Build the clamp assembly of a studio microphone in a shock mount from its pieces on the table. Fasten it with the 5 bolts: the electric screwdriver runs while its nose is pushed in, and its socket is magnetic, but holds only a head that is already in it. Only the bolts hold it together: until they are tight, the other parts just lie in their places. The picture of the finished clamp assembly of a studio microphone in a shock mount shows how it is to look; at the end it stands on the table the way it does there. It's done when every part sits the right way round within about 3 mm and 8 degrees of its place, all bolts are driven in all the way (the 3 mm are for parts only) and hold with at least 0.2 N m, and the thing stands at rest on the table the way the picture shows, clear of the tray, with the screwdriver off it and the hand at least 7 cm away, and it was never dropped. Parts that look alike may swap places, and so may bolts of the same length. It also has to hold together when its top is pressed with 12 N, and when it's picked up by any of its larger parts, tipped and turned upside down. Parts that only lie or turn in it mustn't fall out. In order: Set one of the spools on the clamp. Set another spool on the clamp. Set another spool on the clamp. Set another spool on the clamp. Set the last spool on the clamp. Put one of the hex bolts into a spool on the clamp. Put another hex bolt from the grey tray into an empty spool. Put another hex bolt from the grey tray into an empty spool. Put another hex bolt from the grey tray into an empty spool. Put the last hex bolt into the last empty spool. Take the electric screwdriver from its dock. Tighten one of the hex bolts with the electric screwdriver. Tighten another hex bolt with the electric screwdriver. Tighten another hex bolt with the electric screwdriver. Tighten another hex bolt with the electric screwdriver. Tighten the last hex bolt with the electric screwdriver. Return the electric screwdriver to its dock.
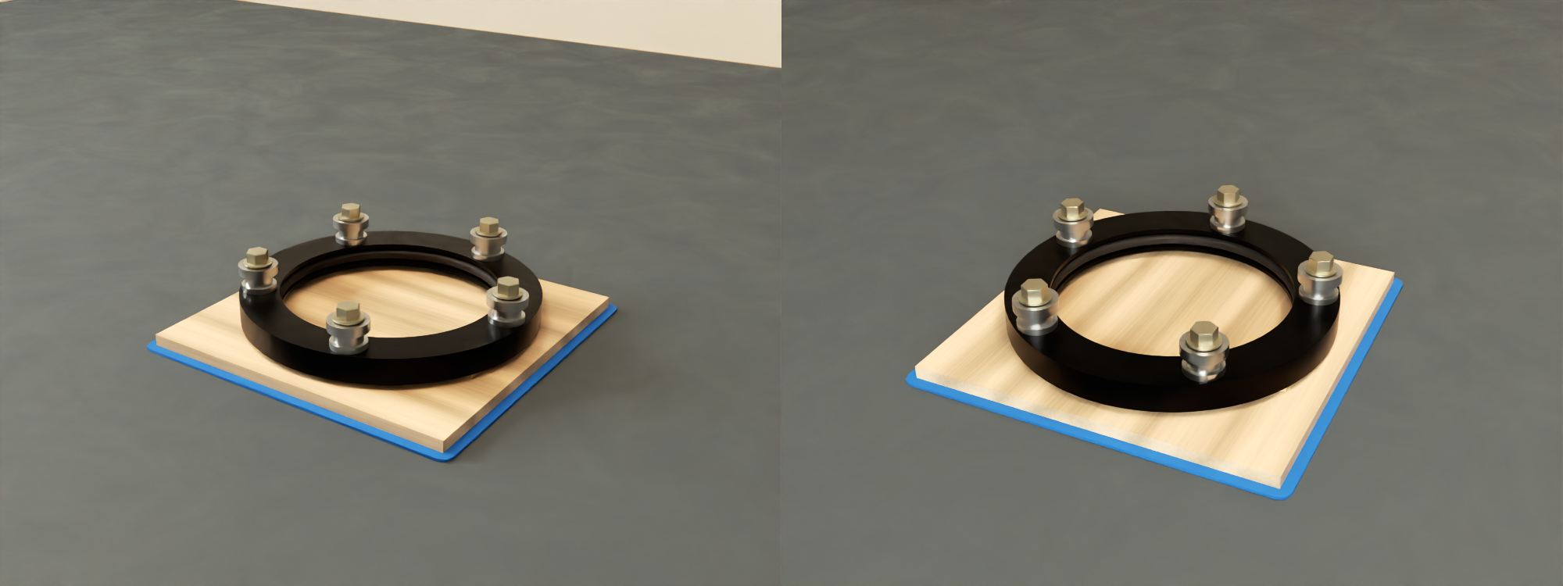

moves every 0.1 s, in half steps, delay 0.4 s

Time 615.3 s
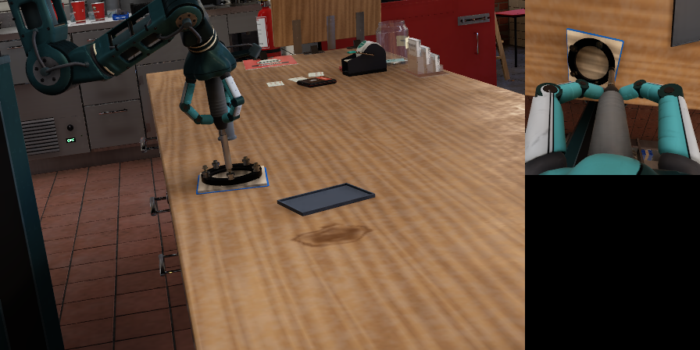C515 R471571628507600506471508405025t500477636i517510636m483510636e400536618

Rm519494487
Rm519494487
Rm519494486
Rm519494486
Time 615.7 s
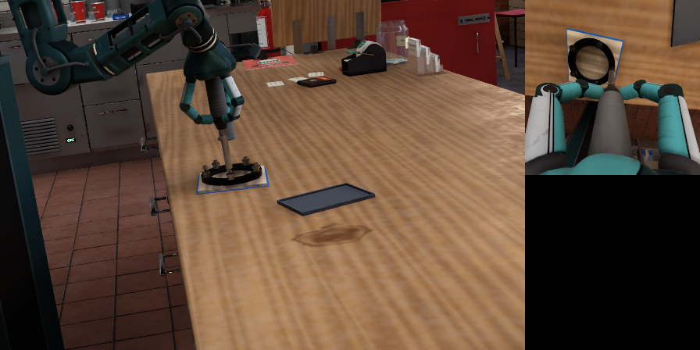C515 R471571628507600506471508405025t500477636i517510636m483510636e400536618

Rm519494487
Rt500515489m519494487
Rm519494486
Rm519494486
Rm519494486
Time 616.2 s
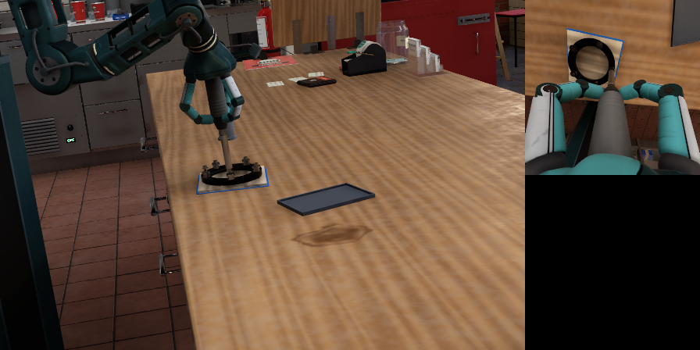C515 R471571628507600506471508405025t500477636i517510636m483510636e400536618

Rm519494486
Rm519494486
Rm519494486
Rm519494486
Rm519494486
Rm519494486
Rm519494486
Rm519494486
Rm519494486
Ri481488483m519494486
Rm519494486
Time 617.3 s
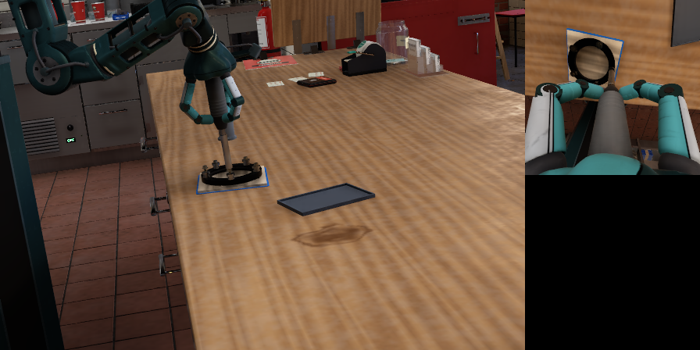C515 R471571628507600506471508405025t500477635i517510636m483510636e400536618

Rm519494486
Rm519494486
Rm519494486
Rm519494486
Rm519494486
Rm519494486
Rm519494486
Rm519494486
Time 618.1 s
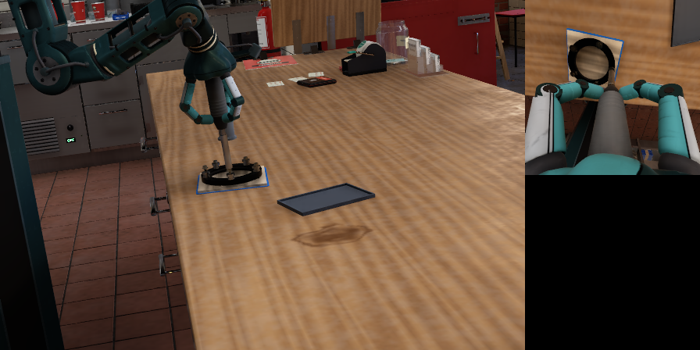C515 R471571628507600506471508405025t500477635i517510636m483510636e400536618

Rm519494486
Rm519494486
Rm519494486
Rm519494486
Rm519494486
Rm519494486
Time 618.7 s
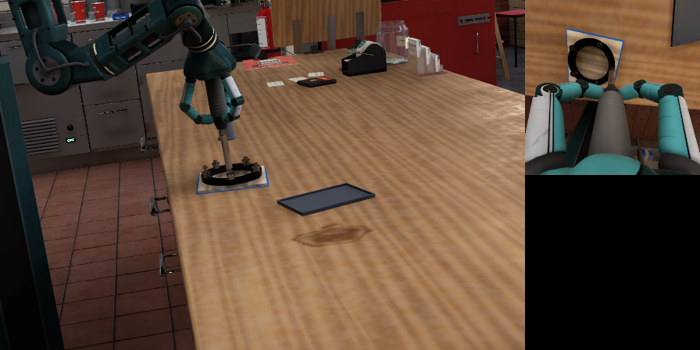C515 R471571628507600506471508405025t500477635i517510636m483510636e400536618

Rm519494486
Rm519494486
Rm519494486
Rm519494486
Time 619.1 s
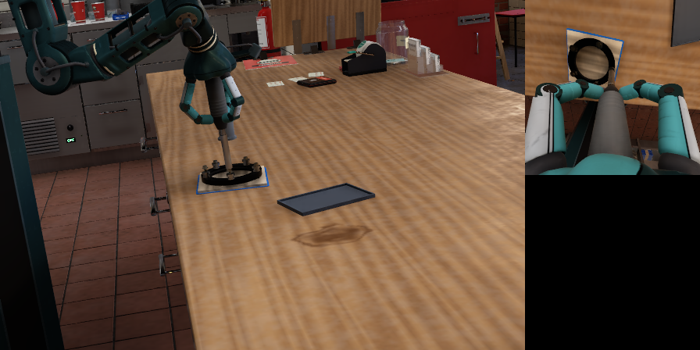C515 R471571628507600506471508405025t500477635i517510636m483510636e400536618

Rm519494486
Rm519494486
Rm519494486
Rm519494486
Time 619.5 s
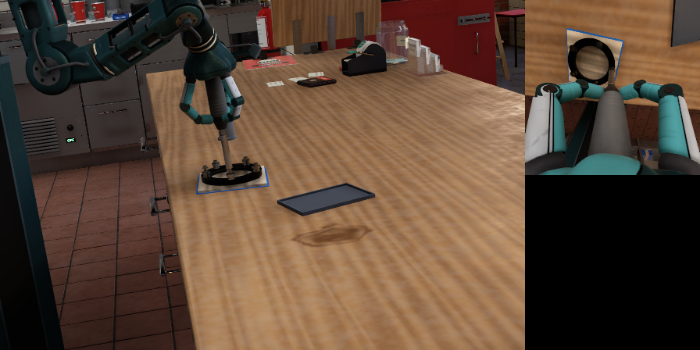C515 R471571628507600506471508405025t500477635i517510636m483510636e400536618

Rm519494486
Rm519494486
Rm519494486
Rm519494486
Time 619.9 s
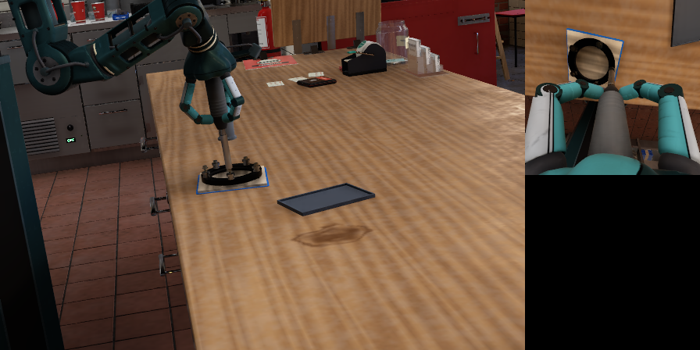C515 R471571628507600506471508405025t500477635i517510636m483510636e400536618

R500500500m519494486
R500496500m519494486
R500496500m519494486
R500492500m519494486
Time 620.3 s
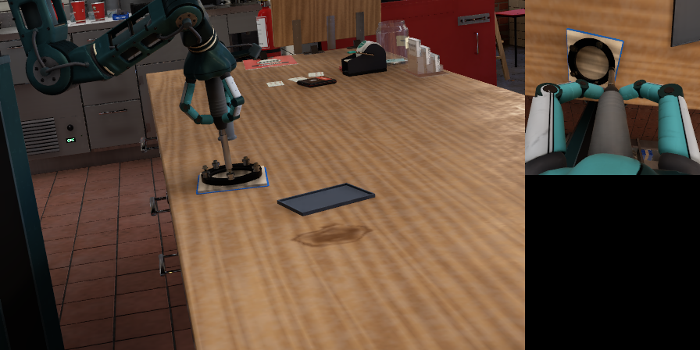C515 R471571628507600506471508405025t500477635i517510636m483510636e400536618

Rm519494486
Rm519494486
Rm519494486
Rm519494486
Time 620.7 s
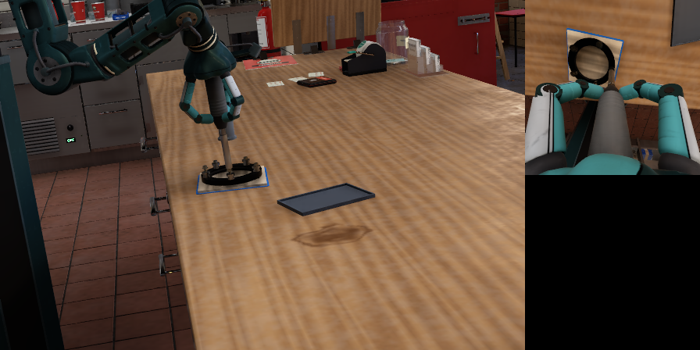C515 R471571628507600506471508405025t500477636i517510636m483510636e400536618

Rm519494486
Rm519494486
Rm519494486
Rm519494486
Rm519494486
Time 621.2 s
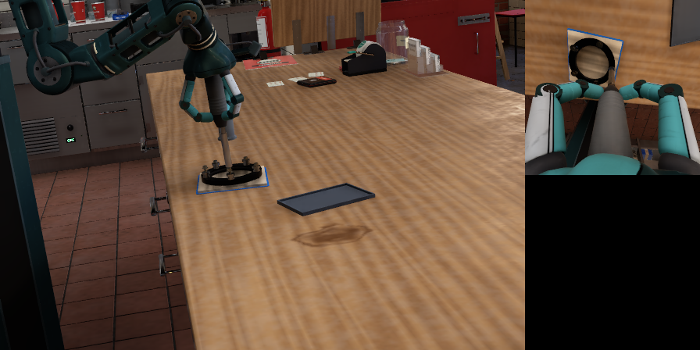C515 R471570628507600506471508405025t500477636i517510636m483510636e400536618

Rm519494486
Rm519494486
Rm519494486
Rm519494486
Rm519494486
Rm519494486
Rm519494486
Rm519494486
Rm519494486
Rm519494486
Rm519493486
Rm519493486
Rm519493486
Rm519493486
Rm519493486
Rm519493486
Rm519493486
Rm519493486
Rm519493486
Rm519493486
Rm519493486
Rm519493486
Rm519493486
Rm519493486
Rm519493486
Rm519493486
Rm519493486
Ri481488484m519493486
Ri481488484m519493486
Rm519493486
Rm519493486
Rm519493486
Rm519493486
Ri481488484m519493486
Ri481488484m519493486
Ri481488484m519493486
Ri481488484m519493486
Ri481488484m519493486
Ri481488484m519493486
Ri481488484m519493486
Ri481488484m519493486
Ri481488484m519493486
Ri481488484m519493486
Ri481488484m519493486
Ri481488484m519493486
Ri481488484m519493486
Ri481488484m519493486
Ri481488484m519493486
Ri481488484m519493486
Ri481488484m519493486
Ri481488484m519493486
Ri481488484m519493486
Ri481488484m519493486
Ri481488484m519493486
Ri481488484m519493486
Ri481488484m519493486
Ri481488484m519493486
Ri481488484m519493486
Ri481488484m519493486
Ri481488484m519493486
Ri481488484m519493486
Ri481488484m519493486
Ri481488484m519493486
Ri481488484m519493486
Ri482488484m519493486
Ri482488484m519493486
Ri482488484m519493486
Ri482488484m519493486
Ri482488484m519493486
Ri482488484m519493486
Ri482488484m519493486
Ri482488484m519493486
Ri482488484m519493486
Ri482488484m519493486
Ri482488484m519493486
Ri482488484m519493486
Ri482488484m519493486
Ri482488484m519493486
Ri482488484m519493486
Ri482488484m519493486
Ri482488484m519493486
Ri482488484m519493486
R496498501500500498500i482488484m519493486
R490500502496500493500i482488484m519493486
R490502502496500493500i482488484m519493486
R494502501i482488484m518493486
Ri482488484m518493486
R500502500i482488484m519493486
R500502500i482488484m519493486
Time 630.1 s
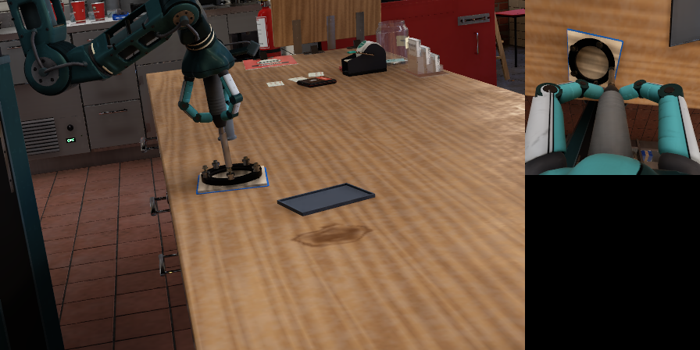C515 R470571628509599505471507404025t500477636i517510636m483510636e398536619

R500502500i482488484m518493486
R500502500i482488484m518493486
R500502500i482488484m518493486
Ri482488484m518493486
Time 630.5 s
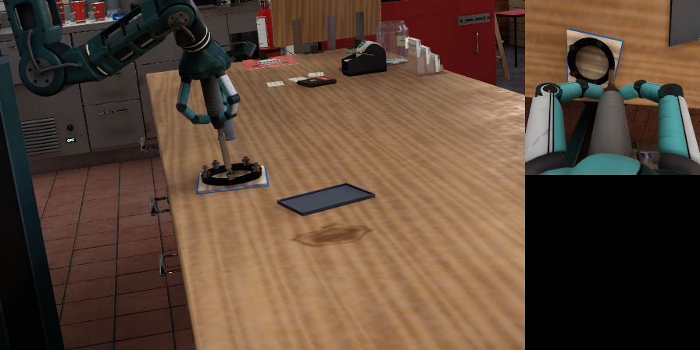C515 R469571628511599504472507404025t500477636i517510636m483510636e397536619

Ri482488484m518493486
Ri482488484m518493486
Ri482488484m518493486
Ri482488484m518492486
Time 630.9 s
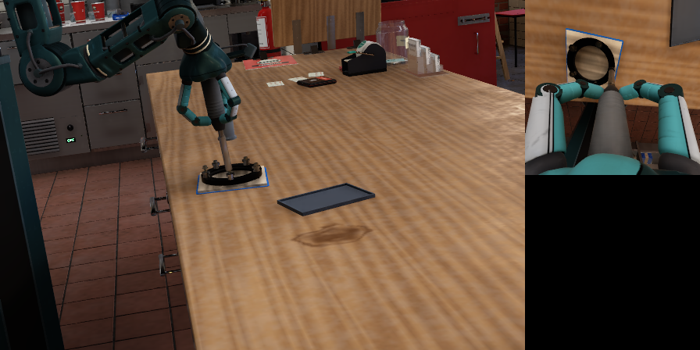C515 R470572628511599504472507404025t500477636i517510636m483510636e397536619

Ri482488484m518492486
Ri482488484m518492486
Ri482488484m518492486
Ri482488484m518492486
Ri482488484m518492486
Ri482488484m518492486
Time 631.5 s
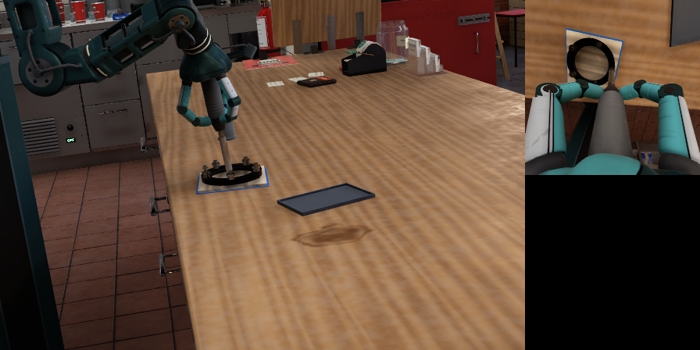C515 R470572628511599504472507404025t500477636i517510636m483510636e397536619

Ri482488484m518492486
Ri482488484m518492486
Ri482488484m518492486
Ri482488484m518492486
Ri482488484m518492486
Ri482488484m518492486
Ri482488484m518492486
Ri482488484m518492486
Ri482488484m518492486
Ri482488484m518492486
Ri482488484m518492486
Ri482488484m518492486
R507502502497500505500i482488484m518492486
R512504505495500512500i482488484m518492486
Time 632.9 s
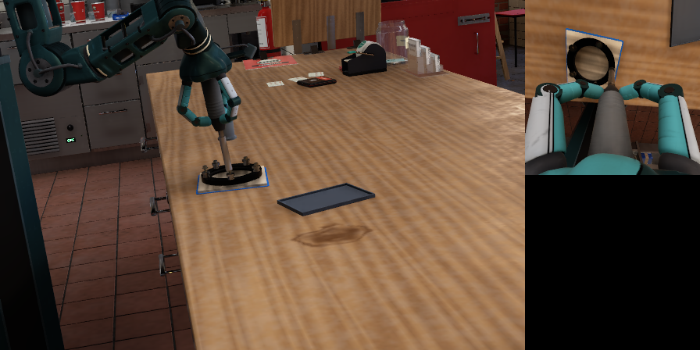C515 R470572628511599504472507404025t500477636i517510636m483510636e397536619

R514504507493500514500i482488484m518492486
R514506505495500512500i482488484m518492486
R507510502i482488484m518492486
R500510500499500502500i482488484m518492486
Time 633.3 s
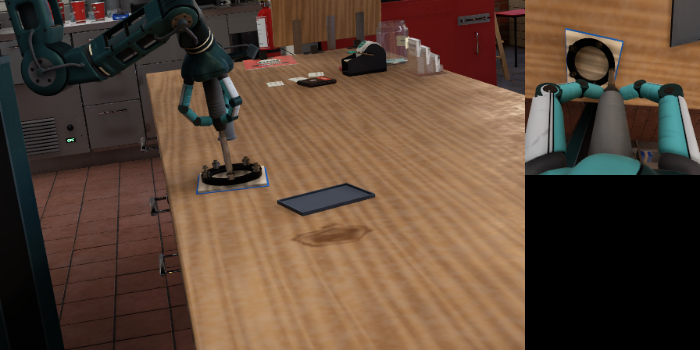C515 R470572629508600503471505404025t500477636i517510636m483510636e398536619

R498510500i482488484m518492486
R500510500i482488484m518492486
Ri482488484m518492486
Ri482488484m518492486
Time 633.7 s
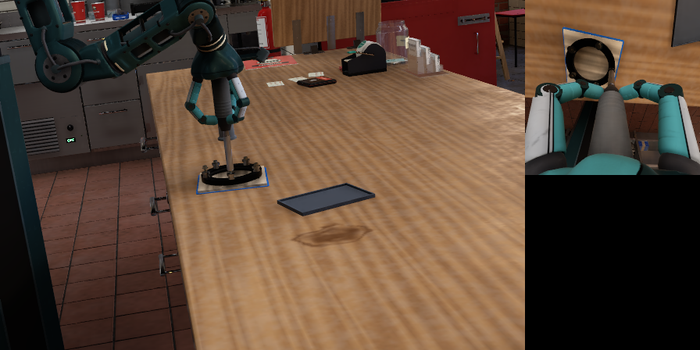C515 R472573629501600500471500404025t500477635i517510636m483510636e404535619

Ri482488484m518492486
Ri482488484m518492486
R500508500i482488484m518492486
R500510500i482488484m518492486
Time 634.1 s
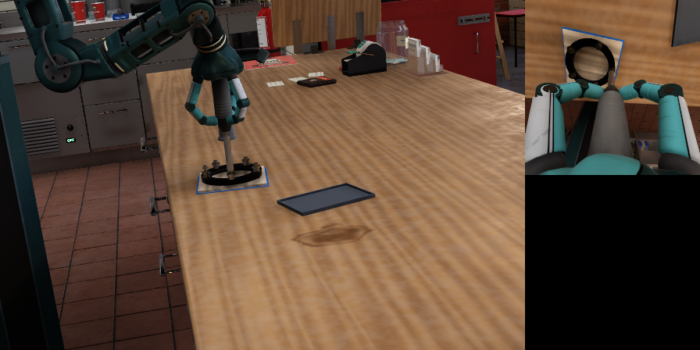C515 R473573629501600500471500404025t500477635i517510636m483510636e404535619

Ri482488484m518492486
Ri482488484m518492486
Ri482488484m518492486
R500510500i482488484m518492486
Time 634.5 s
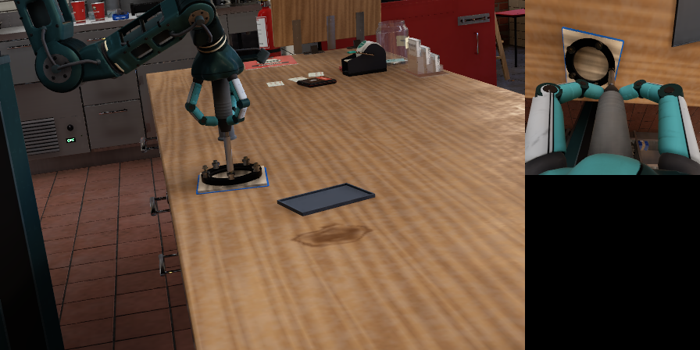C515 R473573629501600500471500404025t500477635i517510636m483510636e404535619

Ri482488484m518492486
Ri482488484m518492486
Ri482488484m518492486
R500510500i482488484m518492486
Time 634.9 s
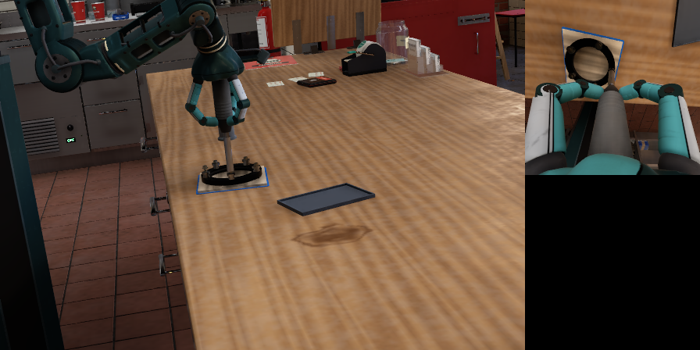C515 R473574630501600500471500404025t500477635i517510636m483510636e404535619

Ri482488484m518492486
Ri482488484m518492486
R500510500i482488484m518492486
Ri482488484m518492486
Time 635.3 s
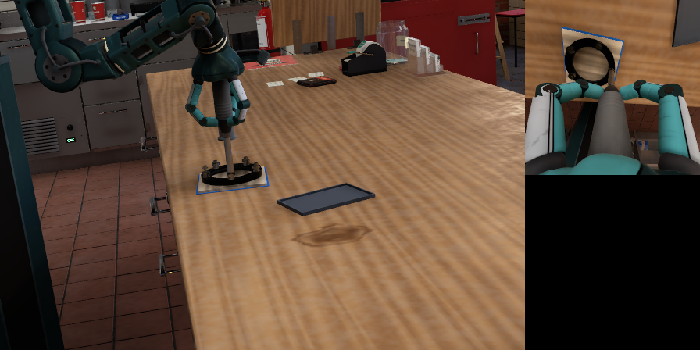C515 R473574630501600500471500404025t500477635i517510636m483510636e404535619

Ri482488484m518492486
R498510500i482488484m518492486
Ri482488484m518492486
Ri482488484m518492486
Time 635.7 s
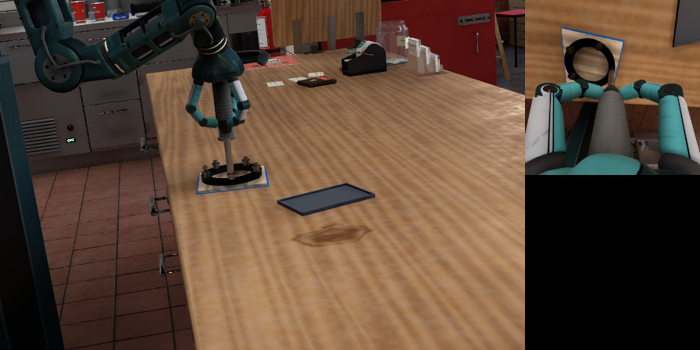C515 R473574630501600500471500404025t500477635i517510636m483510636e404535619

Ri482488484m518492486
Ri482488484m518492486
R500508500i482488484m518492486
Ri482488484m518492486
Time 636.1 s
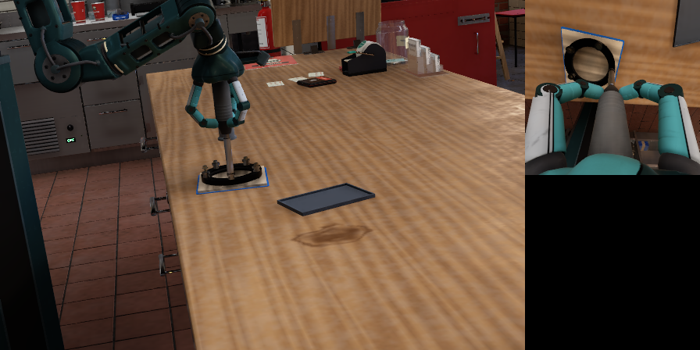C515 R473574630501600500471500404025t500477635i517510636m483510636e404535619

Ri482488484m518492486
Ri482488484m518492486
Ri482488484m518492486
Ri482488484m518492486
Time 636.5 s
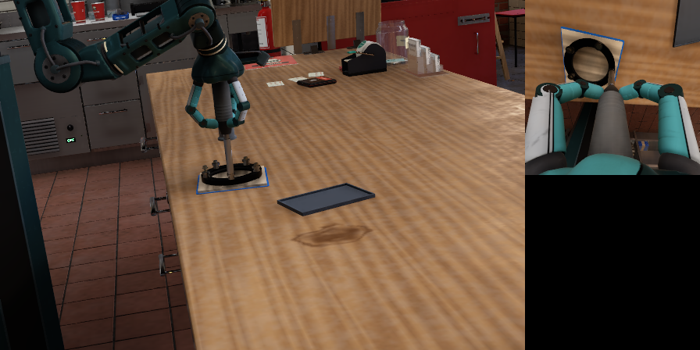C515 R473575630501600500472500404025t500477635i517510636m483510636e404535619

Ri482488484m518492486
Ri482488484m518492486
Ri482488484m518492486
Ri482488484m518492486
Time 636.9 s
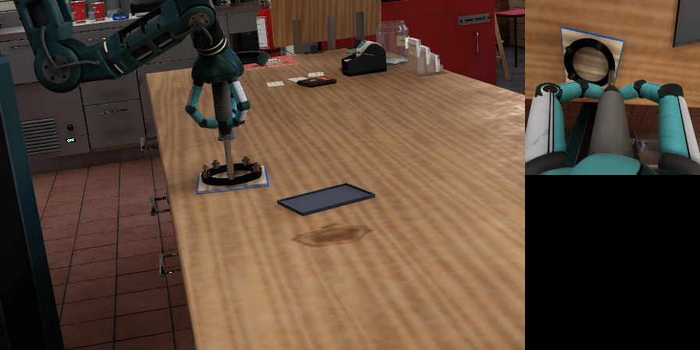C515 R473575630501600500471500404025t500477635i517510636m483510636e404535619

Ri482488484m518492486
Ri482488484m518492486
Ri482488484m518492486
R500490500i482488484m518492486
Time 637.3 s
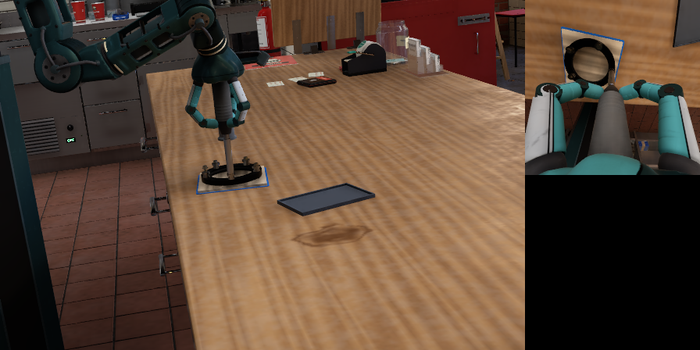C515 R473575630501600500471500404025t500477635i517510636m483510636e404535619

R500448500i482488484m518492486
R498428500i482488484m518492486
R498450499i482488484m518492486
Ri482488484m518492486
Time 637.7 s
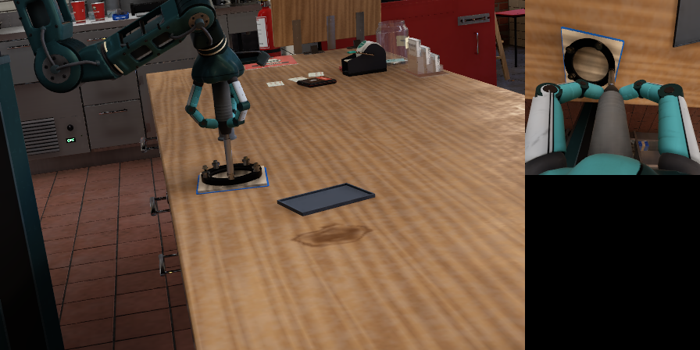C515 R472574630501600500471500404025t500477635i517510636m483510636e404535619

Ri482488484m518492486
Ri482488484m518492486
Ri482488484m518492486
Ri482488484m518492486
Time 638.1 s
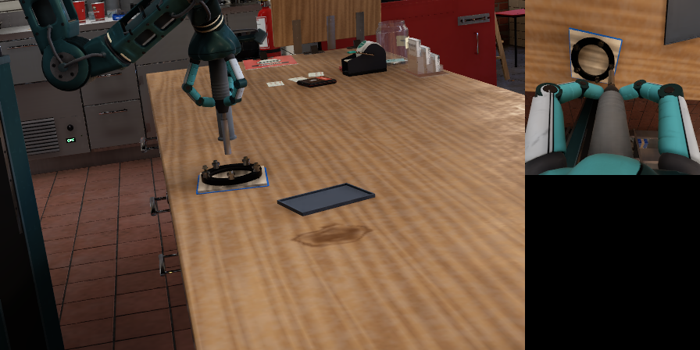C515 R472564629501600500471500404025t500477636i517510636m483510636e407535618

Ri482488484m518492486
Ri482488484m518491486
Ri482488484m518491486
R500498500i482488484m518491486
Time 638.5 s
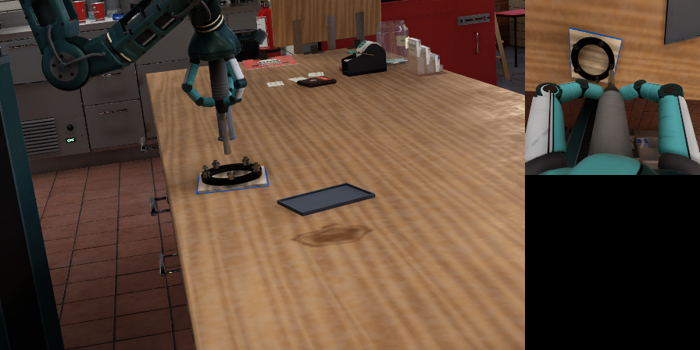C515 R472564629501600500471500404025t500477636i517510636m483510636e407535618

Ri482488484m518491486
Ri482488484m518491486
Ri483488484m518491486
Ri483488484m518491486
Ri483488484m518491486
R500498500i483488484m518491486
Ri483488484m518491486
Ri483488484m518491486
Ri483488484m518491486
Ri483488484m518491486
Ri483488484m518491486
Ri483488484m518491486
Ri483488484m518491486
Ri483488484m518491486
Ri483488484m518491486
Ri483488484m518491486
Ri483488484m518491486
Ri483488484m518491486
Ri483487484m518491486
Ri483487484m518491486
Ri483487484m518491486
Ri483487484m518491486
Ri483487484m518491486
Ri483487484m518491486
Ri483487484m518491486
Ri483487484m518491486
Ri483487484m518491486
Ri483487484m518491486
Ri483487484m518491486
Ri483487484m518491486
Ri483487484m518491486
Ri483487484m518491486
Ri483487484m518491486
Ri483487484m518491486
Ri483487484m518491486
Ri483487484m518491486
Ri483487484m518491486
Ri483487484m518491486
Ri483487484m518491486
Ri483487484m518491486
Ri483487484m518491486
Ri483487484m518491486
Ri483487484m518491486
Ri483487484m518491486
Ri483487484m518491486
Ri483487484m518491486
R495498503i483487484m518491486
R487500507502496500500i483487484m518491486
R473504515504492501500i483487484m518491486
R456508523504490501500i483487484m518491486
R451510526506488501500i483487484m518491486
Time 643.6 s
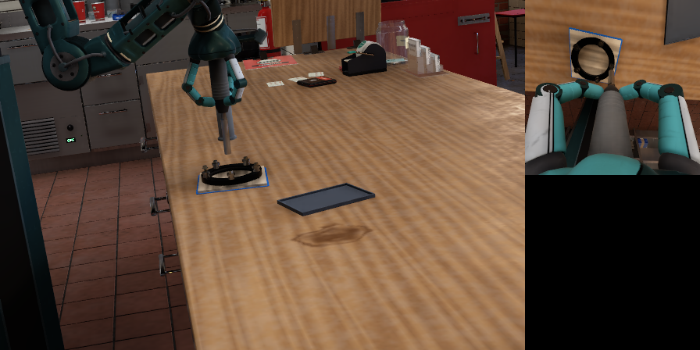C515 R472564629501600500471500404025t500477636i517510636m483510636e407535618

R455514526506488501500i483487484m518491486
R469516518504492501500i483487484m518491486
R485518508i483487484m518491486
R496514501i483487484m518491486
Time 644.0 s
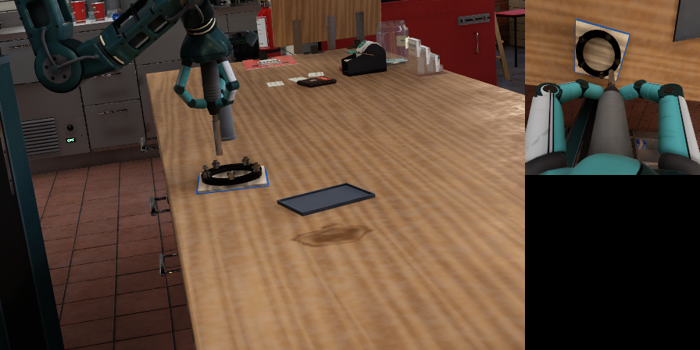C515 R467565633501600502476502403025t500477636i517510636m483510636e402536619

Ri483487484m518491486
Ri483487484m518491486
Ri483487484m518491486
Ri483487484m518491486
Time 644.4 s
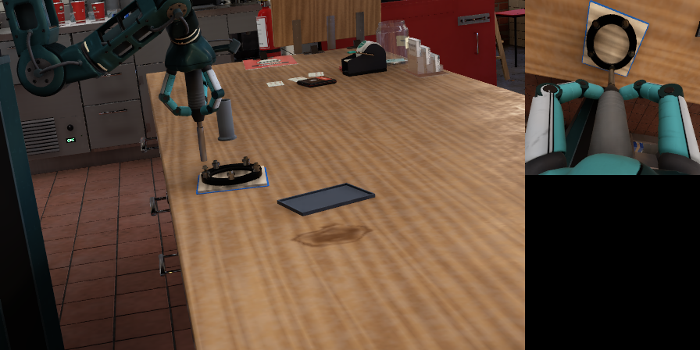C515 R459569637500600505482505402025t500477636i517510636m483510636e395536620

Ri483487484m518491486
Ri483487484m518491486
Ri483487484m518491486
Ri483487484m518491486
Ri483487484m518491486
Ri483487484m518491486
Ri483487484m518491486
Ri483487484m518491486
Ri483487484
Ri483487484
Ri483487484
Ri483487484
Ri483487484
Ri483487484
Ri483487484
Ri483487484
Ri483487484
Ri483487484
Ri483487484
Ri483487484
Ri483487484
Ri483487484
Ri483487484
Ri483487484
Ri483487484
Ri483487484
Ri483487484
Ri483487484
Ri483487484
Ri483487484
Ri483487484
Ri483487484
Ri483487484
Ri483487484
Ri483487484
Ri483487484
Ri483487484
Ri483487484
Ri483487484
Ri483487484
Ri483487484
Ri483487484
Ri483487484
Ri483487484
Ri483487484
Ri483487484
Ri483487484
Ri483487484
Ri483487484
Ri483487484
Ri483487484
Ri483487484
Ri483487484
Ri483487484
Ri483487484
Ri483487484
Ri483487484
Ri483487484
Ri483487484
Ri483487484
Ri483487484
Ri483487484
Ri483487484
Ri483487484
Ri483487484
Ri483487484
Ri483487484
Ri483487484
Ri483487484
Ri483487484
R501500498502506501500i483487484
R503504495504514501500i483487484
R503504495502514501500i483487484
R500502498i483487484
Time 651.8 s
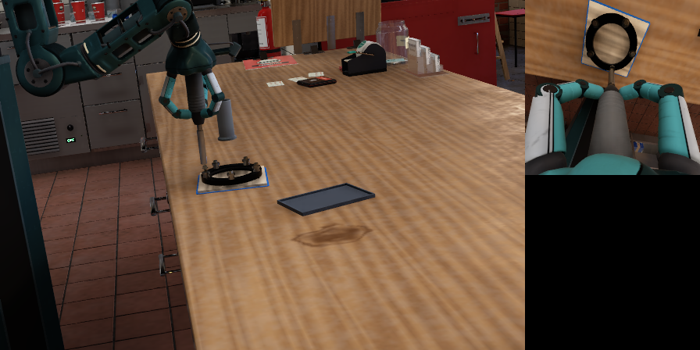C515 R460570637500600505482505402025t500477636i517510636m483510636e395536620

Ri483487484
R498502500i483487484
Ri483487484
R500502500i483487484
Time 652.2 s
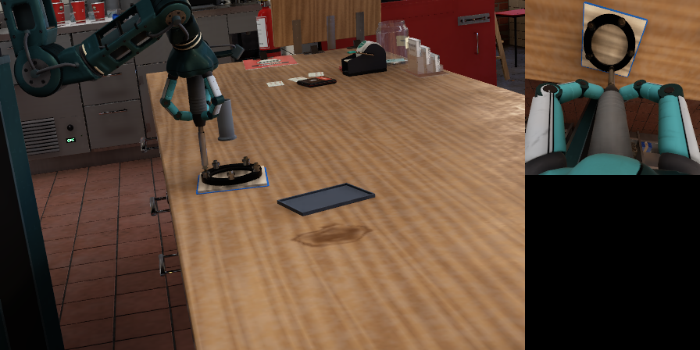C515 R460571636499600507474507404025t500477636i517510636m483510636e394536620

R500504500i483487484
R500506500i483487484
Ri483487484
R500504500500500500500i483487484
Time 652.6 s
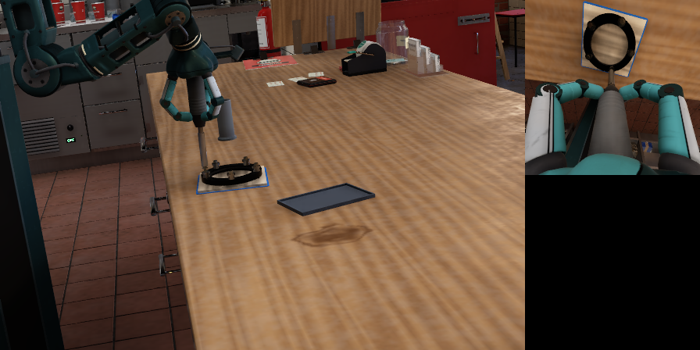C515 R460571636500600507474507404025t500477636i517510636m483510636e394536620

Ri483487484
Ri483487484
R500504498i483487484
Ri483487484
